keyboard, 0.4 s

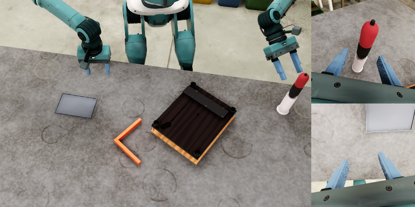R -212 938 745, -1 100 -1, -100 -1 -1, 62. L 489 890 703, 40 53 -75, -89 1 -46, 62. Base. Camera 1830, 0 84 54, 100 0 0

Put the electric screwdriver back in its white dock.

esc
